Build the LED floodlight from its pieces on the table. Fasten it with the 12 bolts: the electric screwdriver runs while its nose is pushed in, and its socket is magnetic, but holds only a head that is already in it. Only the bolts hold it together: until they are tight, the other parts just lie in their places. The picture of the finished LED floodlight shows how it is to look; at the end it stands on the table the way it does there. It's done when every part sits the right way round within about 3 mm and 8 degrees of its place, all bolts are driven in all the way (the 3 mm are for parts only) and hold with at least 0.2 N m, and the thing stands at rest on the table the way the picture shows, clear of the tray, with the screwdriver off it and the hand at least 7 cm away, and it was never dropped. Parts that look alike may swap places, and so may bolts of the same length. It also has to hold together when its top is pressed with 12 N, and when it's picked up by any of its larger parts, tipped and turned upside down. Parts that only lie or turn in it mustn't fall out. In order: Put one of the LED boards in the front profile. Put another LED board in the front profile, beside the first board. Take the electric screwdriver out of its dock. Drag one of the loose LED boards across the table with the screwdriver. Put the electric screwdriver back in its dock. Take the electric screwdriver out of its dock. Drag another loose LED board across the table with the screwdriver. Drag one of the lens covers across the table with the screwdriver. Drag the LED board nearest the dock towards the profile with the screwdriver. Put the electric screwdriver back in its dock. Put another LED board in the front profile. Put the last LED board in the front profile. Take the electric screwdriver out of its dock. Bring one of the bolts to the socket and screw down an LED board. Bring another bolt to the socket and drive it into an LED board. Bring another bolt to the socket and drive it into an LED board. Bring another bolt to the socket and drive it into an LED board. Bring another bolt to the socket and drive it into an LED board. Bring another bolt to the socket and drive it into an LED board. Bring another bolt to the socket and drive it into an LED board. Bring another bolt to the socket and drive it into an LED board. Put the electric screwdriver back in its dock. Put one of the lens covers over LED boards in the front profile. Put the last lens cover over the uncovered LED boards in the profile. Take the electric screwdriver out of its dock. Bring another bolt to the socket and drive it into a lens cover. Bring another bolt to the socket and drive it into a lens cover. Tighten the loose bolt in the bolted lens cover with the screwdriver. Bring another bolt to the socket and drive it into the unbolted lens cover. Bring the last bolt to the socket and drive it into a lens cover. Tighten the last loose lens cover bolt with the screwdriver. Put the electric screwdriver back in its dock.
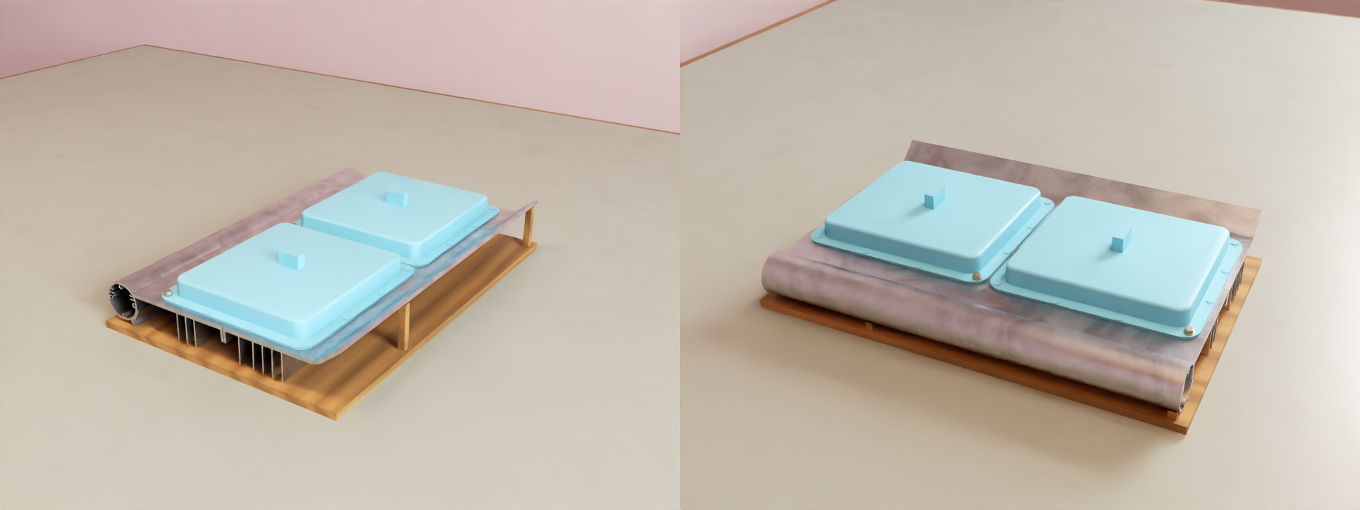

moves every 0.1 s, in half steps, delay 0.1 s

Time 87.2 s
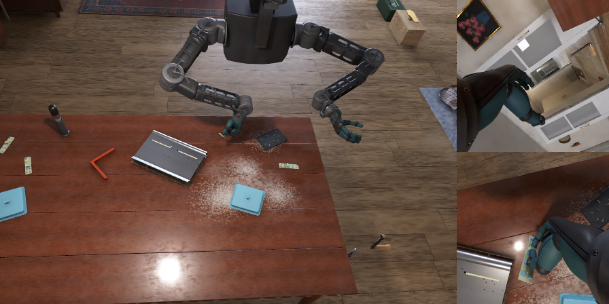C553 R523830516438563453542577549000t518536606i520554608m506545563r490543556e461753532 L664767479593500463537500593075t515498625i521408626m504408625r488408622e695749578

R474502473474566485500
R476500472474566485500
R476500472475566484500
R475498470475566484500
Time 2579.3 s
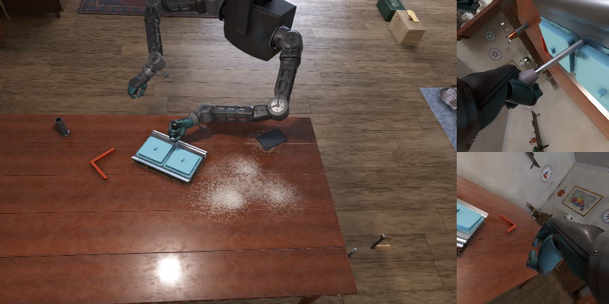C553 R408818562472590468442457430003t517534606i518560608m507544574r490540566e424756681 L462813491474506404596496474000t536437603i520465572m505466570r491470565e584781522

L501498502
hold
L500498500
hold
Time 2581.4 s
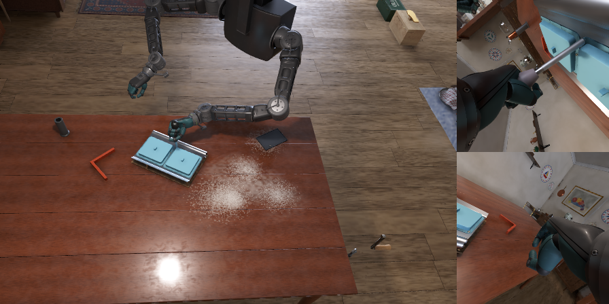C553 R408818563472591468442457430003t517534606i518560608m507544574r490540566e424756681 L462812491474505404596496474000t536437603i520465572m506466571r491470565e584781522

hold
hold
hold
hold
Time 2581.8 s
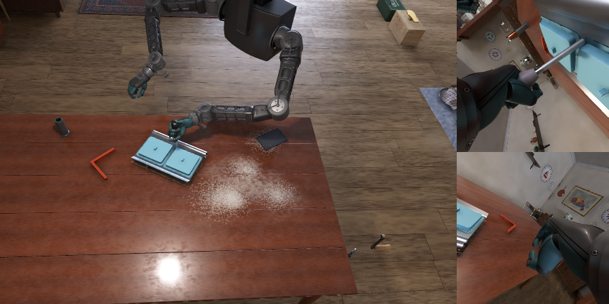C553 R408818563472591468442457430003t517534606i518560608m507544574r490540566e424756681 L462812491474505404596496474000t536437603i520465572m506466571r491470565e584781522

hold
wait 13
Li501491485
hold
hold
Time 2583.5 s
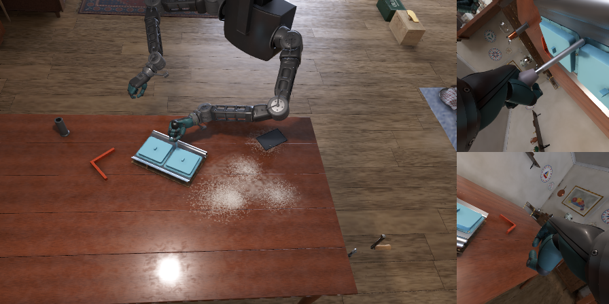C553 R408818563472591468442457430003t517534606i518560608m507544574r490540566e424756681 L462812491474505404596496474000t536437603i519465572m506466571r491470565e584781522

hold
hold
hold
Lr499490487
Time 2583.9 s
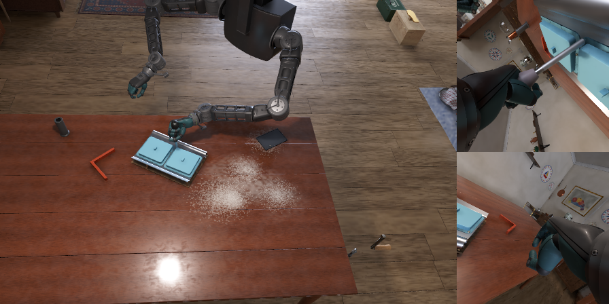C553 R408818563472591468442457430003t517534606i518560608m507544574r490540566e424756681 L462812491474505404596496474000t536437603i519465572m506466571r491470565e584781522

hold
hold
hold
hold
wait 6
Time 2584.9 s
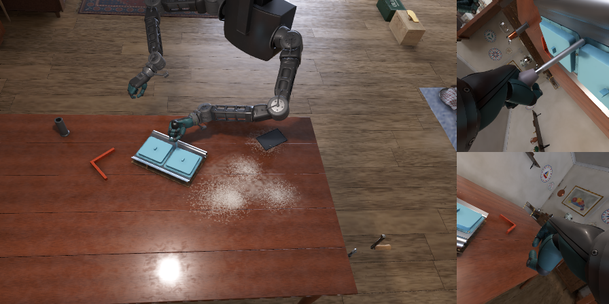C553 R408818563472591468442457430003t517534606i518560608m507544574r490540566e424756681 L462812491474505404596496474000t536437603i519465571m506466571r491470565e584781522

hold
Li502491486
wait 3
R504500498 L500498500500500500500
R518504490499502494500 L502490499
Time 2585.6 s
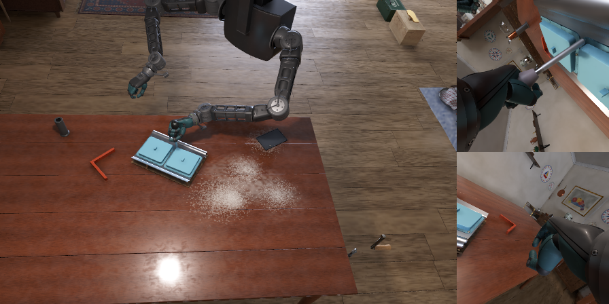C553 R408818563472591468442457430003t517534606i518560608m507544574r490540566e424756681 L462812491474505404596496474000t536437603i520465572m506466571r491470565e584781522

R535510481500506487500 L503478496r500490487
R559516470501512481500 L506460490506496503500e507480487
R579520462500514475500 L513454486514492509500
R592522459504516473500e505518434 L533454477522488515500
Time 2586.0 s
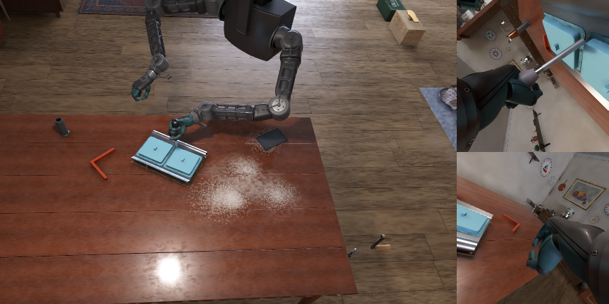C553 R418821558481593469434464434003t517534606i518560608m507544574r490540566e424759673 L463807490476507403597498476000t536437603i520465572m506466571r491470565e586778520

R595522465506516474500 L555464470530482522500
R598522472507516476500 L572480465535478527500
R601522481511518478500e515524431 L581498465539476529500
R602518490513518482500 L586508465540474528500r499490488e566504501
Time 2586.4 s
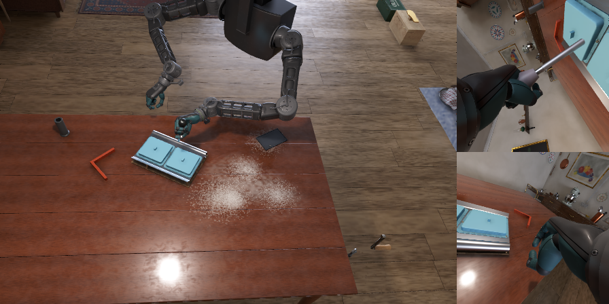C553 R439826551496597474421481442003t517534606i518560608m507544574r490540566e426764658 L476801484486525404598519491000t536437603i520465572m506466571r491470565e598778520

R601514498515518485500 L587514467541474530500
R601516507517520489500 L586518474540474533500
R604518516519520492500e533526430 L585526481542474532500
R601512527519520497500 L585528488541472530500e562494510
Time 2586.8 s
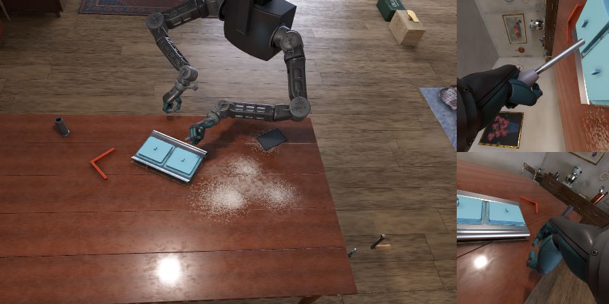C553 R459829552502599484413494451003t517534606i518560608m507544574r490540566e430768648 L493805479494548413591538515000t536437603i520465572m506466571r491470565e609779521

R590504531520518503500 L578528492540474528500
R571502530518514504500 L563524498534478525500
R550504525514510504500 L544518501526484518500
R524502514506506503500 L520508503
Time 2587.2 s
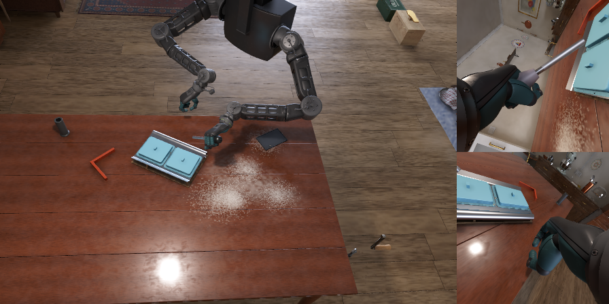C553 R480831559501600498407500464003t517534606i518560608m507544574r490540566e439774633 L511813478496572430576548545000t536437603i520465572m506466571r491470565e623778524

L504502500504498503500m499489490
hold
hold
L500498500
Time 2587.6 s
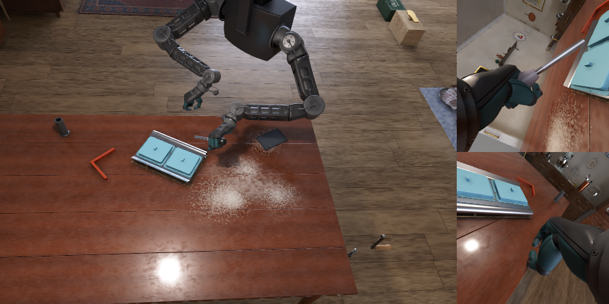C553 R481831560500600499406499465003t517534606i518560608m507544574r490540566e440775633 L512814478495574433573548548000t536437603i520465572m505466571r491469565e624778524

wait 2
B500500504
Li501491486m500489489 B500500512
B500500522
Lr499490487 B500500531
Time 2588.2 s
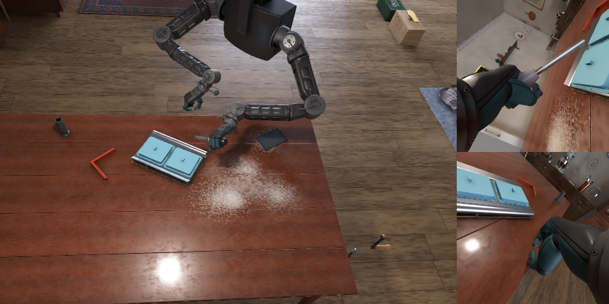C553 R483831559500600499407499463003t517534606i518560608m507544574r490540566e440774629 L516814477497574432572548549000t536437603i519465572m505466571r491469565e628778526

B500500539
B500500547
B500500555
B500500562
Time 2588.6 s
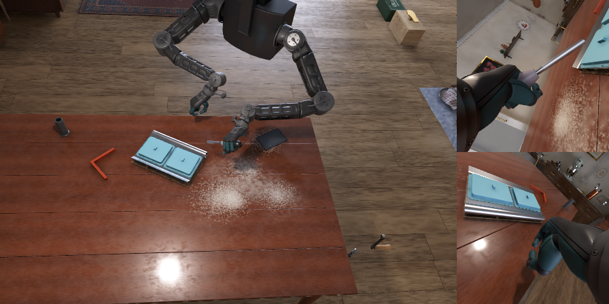C553 R494831550500600499412499452003t517534606i518560608m507544574r490540566e443774613 L536814473505574433566548558000t536437603i519465572m505466571r491470565e643778537

B500500568
B500500573
B500500576
B500500579
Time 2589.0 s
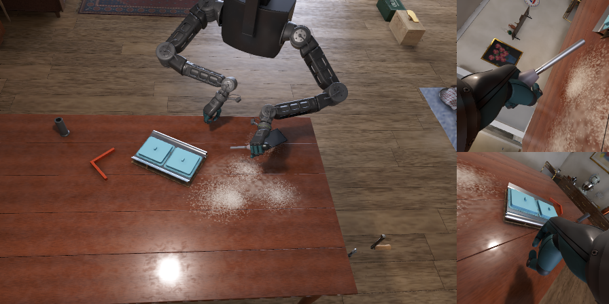C553 R514831538500600499424499435003t517534606i518560608m507544574r490540566e452774589 L572814472519574435552548570000t536437603i519465572m505466571r491470565e663778557

Lm500489490 B500500581
B500500582
B500500582
B500500580
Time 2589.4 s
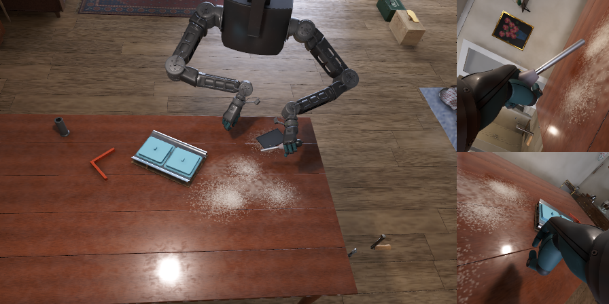C553 R540831531500600499442499418003t517534606i518560608m507544574r490540566e467774565 L612814481534574442534548581000t536437603i519465572m505466571r491470565e680778586

B500500578
B500500574
B500500569
Lm501489489 B500500563
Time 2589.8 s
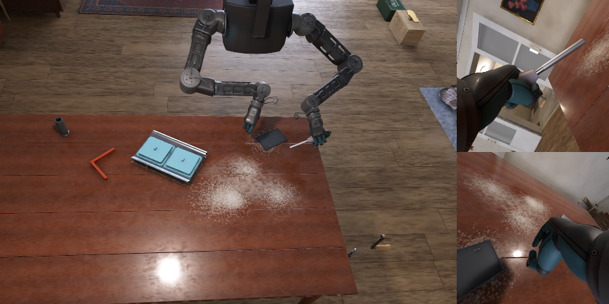C553 R565831530500600499463499407003t517534606i518560608m507544574r490540566e486774546 L647814497547574451514548586000t536437603i519465572m505466571r491470565e689778614

Li502491486 B500500557
B500500550
B500500542
B500500534
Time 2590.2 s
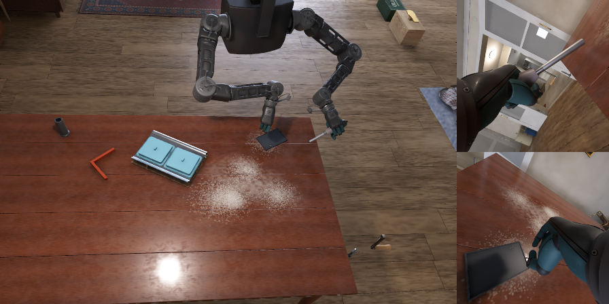C553 R582831532500600499477499403003t517534606i518560608m507544574r490540566e498774538 L667814512553574459501548588000t536437603i520465572m506466571r491470565e691778631

Lm500489489 B500500525
B500500515
B500500506
Lm499489490
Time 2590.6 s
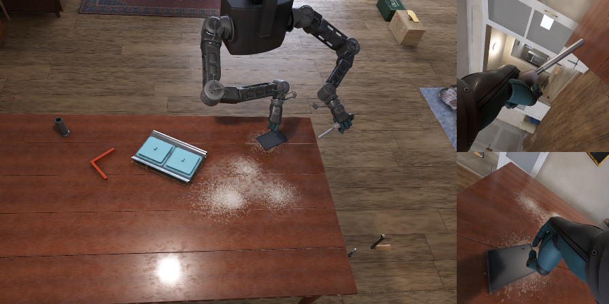C553 R590831535500600499485499401003t517534606i518560608m507544574r490540566e507774534 L677814521557574463494548587000t536437603i520465572m506466570r491470565e691778641

hold
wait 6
Lm500489489
L500500500500500500500
hold
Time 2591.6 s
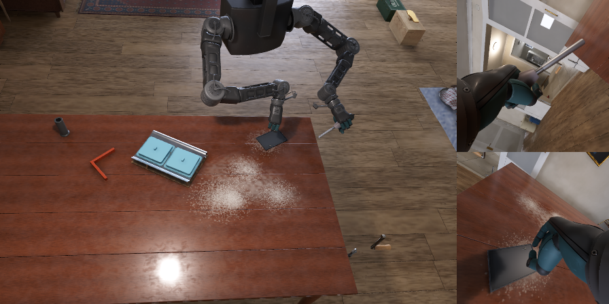C553 R590831535500600499485499401003t517534606i518560608m507544574r490540566e507774534 L677814521557574463494548587000t536437603i520465572m505466571r491470565e691778641

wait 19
Li501491486
hold
hold
hold
hold
Lm500489490
hold
hold
hold
hold
hold
hold
hold
hold
hold
hold
hold
hold
Li502491486
hold
hold
hold
hold
Lm500489489
hold
hold
hold
hold
hold
hold
hold
hold
hold
hold
hold
hold
hold
hold
hold
hold
hold
Lr500490488
hold
hold
R500494500501498502500 Lr499490488
R498484501504496503500
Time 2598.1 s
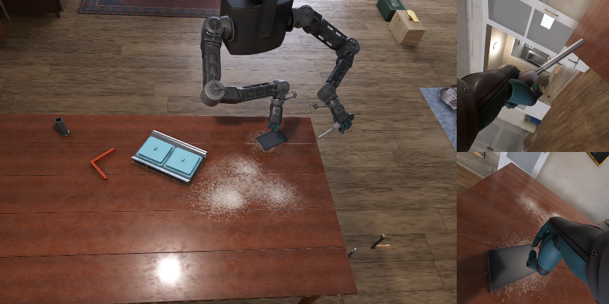C553 R590831535500600500485500401003t517534606i518560608m507544574r490540566e507774534 L677814521557573463494548587000t536437603i520465572m506466571r491470565e691778641

R499490503511484508500
R497516506526464518500
R496536509536446524500t500501500i500499500
R495538512541436521500
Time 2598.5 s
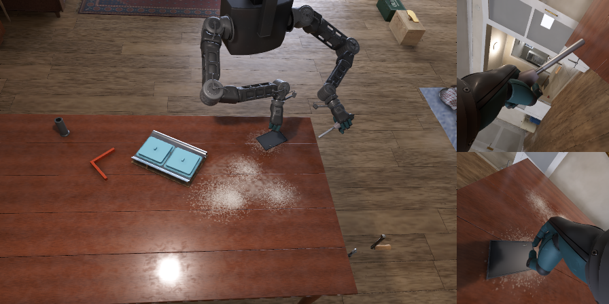C553 R589833537487598514509516402002t517534606i518560608m507544574r490540566e505772533 L677814521557573463494548587000t536437603i520465572m506466571r491470565e691778641

R496536509541432517500t500502499i500499499e479486495
R495532507539428509500t501505497i501495497m500500498r500501498
R497530504537426501500t501509496i501492496m500500497r500500497
R497528499532426492500t502512494i502489494m500500497r500500497
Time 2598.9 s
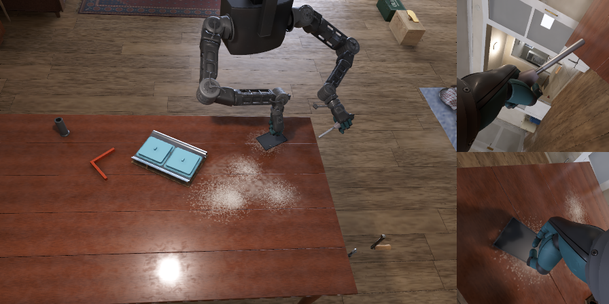C553 R587840539467590529553544427000t518540604i519555605m507544572r490540564e500771532 L677814521557573463494548587000t536437603i520465572m506466571r491470565e691778641

R498524492525426484500t501508496i501493497m500500497r500500497
R498520483521426475500t501509495i501492496m500500497r500500497
R500518475515426469500t501508496i501493497m500500497r500500497
R502516465504428461500t501510495i500491496m500500497r500500497e464506506
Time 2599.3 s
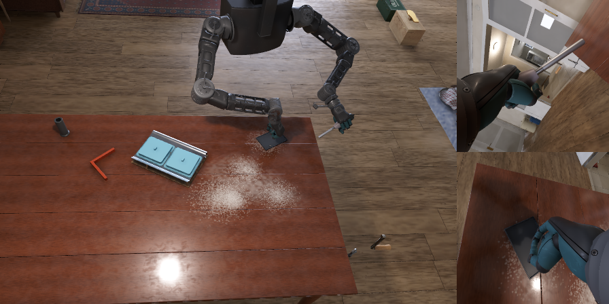C553 R587844537465590526585542468000t518542604i522552605m507544569r490540561e495772533 L677814521557573463494548587000t536437603i520465572m506466571r491470565e691778641

R505512454496434454500t501511494i499490495m500500497r500501497 Li501491486
R503506442487438450500t503512493i502489494m500500497r500501497
R502510440481450456500t502513492i501489493m500500497r500501498
R500522450482468467500i502488493m500501498r500501499
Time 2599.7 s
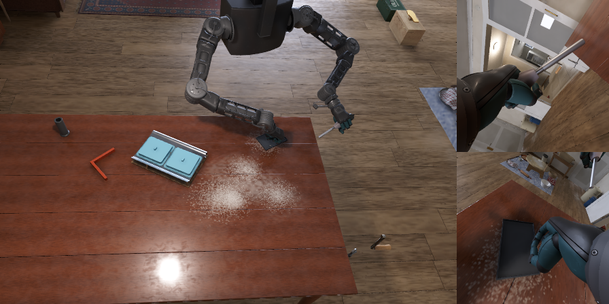C553 R588847525488599508599511512000t517542605i520552606m507544565r490541557e487774535 L677814521557573463494548587000t536437603i519465572m506466571r491470565e691778641

R499532469487482480500t503513492r500501499
R500534487493492490500m500501499r500501499 Lm499489490
R499526503t503514492r500501499 Lr499490488
R498512513
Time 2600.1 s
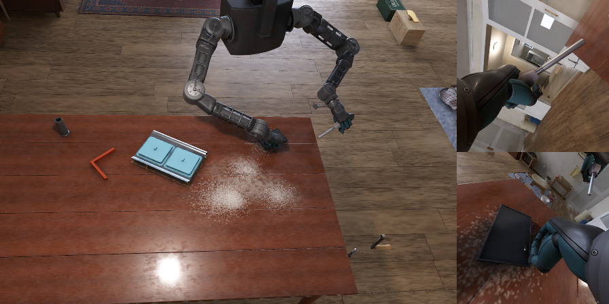C553 R589854520500600500597500523000t517542605i519552607m507545563r490543556e485779538 L677814521557573463494548587000t536437603i519465572m505466571r491469565e691778641

R493502517t503514491
R492500518t503514491i503487492
R492502518
R492500518 Lm500489490
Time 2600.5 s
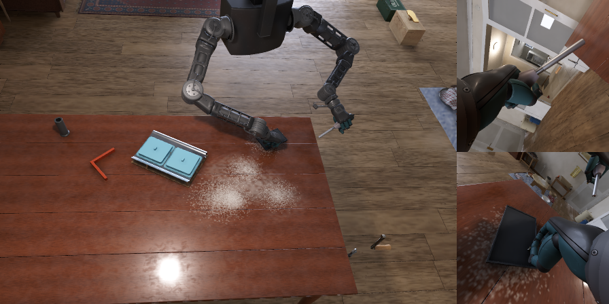C553 R587854524500600500597500523000t517542606i519552607m507545563r490543555e482779539 L677814521557573463494548587000t536437603i519465572m505466571r491469565e691778641

R491500516
R491500516
R493498513 Lm500489489
Lr499490487
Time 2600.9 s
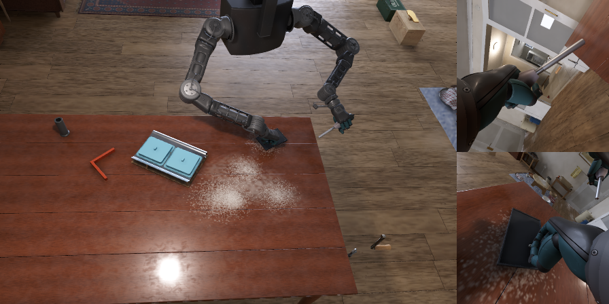C553 R586854527500600499597500523000t517542606i519552607m507545563r490543555e480779540 L677814521557573463494548587000t536437603i519465572m505466571r491469565e691778641

R501496497
R502492495e503490494
R503486494 Li502491486
R503482496
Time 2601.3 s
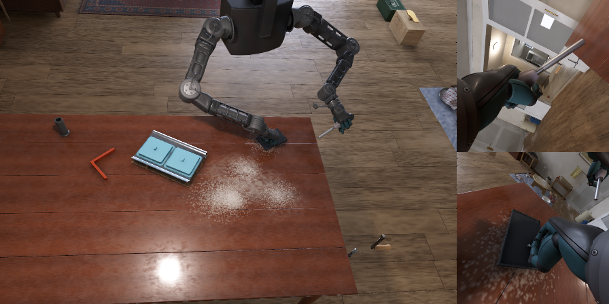C553 R586852526500600500597500523000t517542606i519552607m507545563r490543555e480777539 L677814521557573463494548587000t536437603i519465572m505466571r491469565e691778641

R502482499
hold
hold
hold
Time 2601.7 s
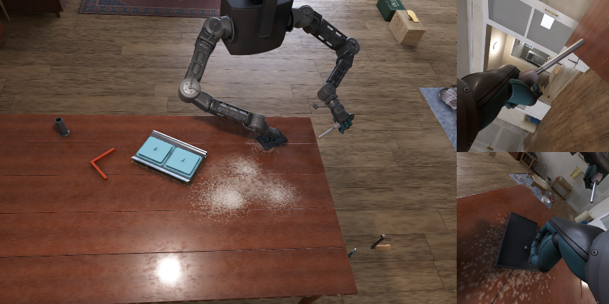C553 R586850526500600500597500523000t517542606i519552607m507545563r490543555e479776538 L677814521557573463494548587000t536437603i520465572m505466571r491469565e691778641

hold
Lm501489489
hold
hold
hold
hold
Lm500489490
hold
hold
Lm499489489
hold
hold
hold
hold
hold
hold
hold
hold
hold
hold
hold
Lr500490487
hold
Lm500489490
hold
hold
hold
hold
Lr499490487
hold
hold
hold
hold
Lm500489489
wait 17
Li501491486
hold
R502502499504496503500 Lr499490488
R505506504521486509500t503509494i502492495m500500502r500499503
R509510509534476513500t501499499i500502499m500497506r500499505
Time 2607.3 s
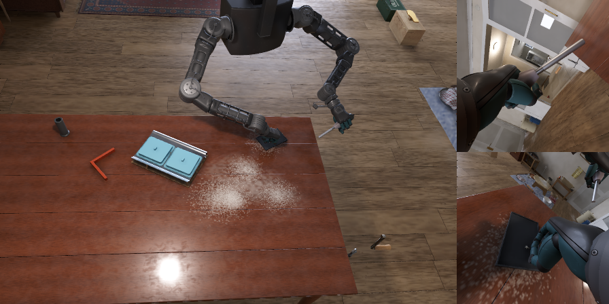C553 R586851527497600506596501528000t517542606i519552607m507545563r490543556e482777538 L677814522557573463494548587000t536437603i519465572m506466571r491470565e691778641

R513512511535474510500t501492501i499508501m499500507r500497507
R510516510527480508500i499508501m500500505r500498507
R504520507516490505500t500494501m500500503r500499505
R499518503m500500502r500500503
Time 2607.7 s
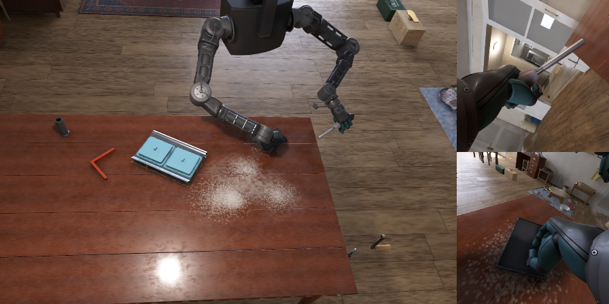C553 R587854530489596525591500541002t518535607i518560608m507544570r490540565e494781538 L677814521557573463494548587000t536437603i519465572m506466571r491470565e691778641

Rm500500502
R499504498m500500502
Rm500500502
Rm500500502
Rt500499501
hold
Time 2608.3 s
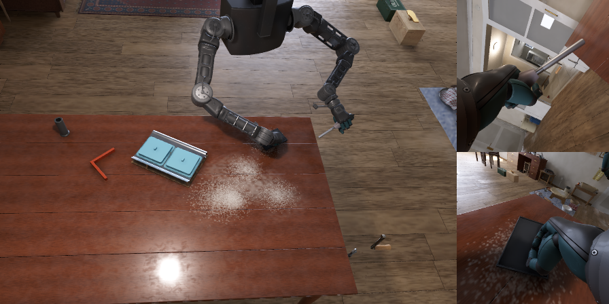C553 R587855530489596525591500541002t518534606i518560608m507543574r490540566e494782538 L677814521557573463494548587000t536437603i519465572m506466571r491470565e691778641

hold
Rt499504501i500495501
hold
Ri501495500 Lm500489490
Rt500502500i501495500 L500498500
Rt500498499i500499499
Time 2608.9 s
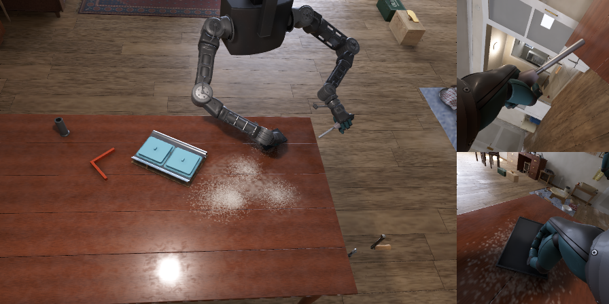C553 R587855530489596525591500541000t518538606i519555608m507543574r490540566e494782538 L677814521557573463494548587000t536437603i519465572m506466571r491470565e691778641

Rt500500498i500497498m500500498r500500498
Rt500501499i500497499m500500497r500500497 Li502491486
Rm500500497r500500497
R499500498m500500497r500500497
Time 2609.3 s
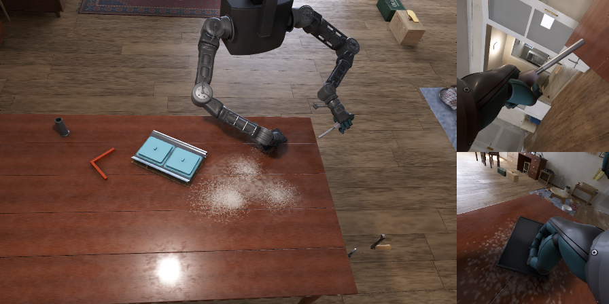C553 R587855530489596525591500541000t518538605i519552607m507544572r490540564e494782538 L677814521557573463494548587000t536437603i519465572m506466571r491469565e691778641

R499496498t500502499m500500497r500500497 Lr499490487
R499490498i500498499m500500497
R500480500m500500497r500501498
R500478500t500503500
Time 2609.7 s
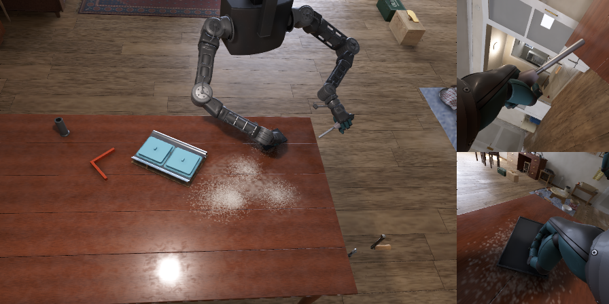C553 R587854530489596525591500541000t517538605i519551607m507544568r490540561e494781538 L677814521557573463494548587000t536437603i520465572m506466571r491470565e691778641

R500480500r500501499
R500486500 Lm500489489
Ri501497498
hold
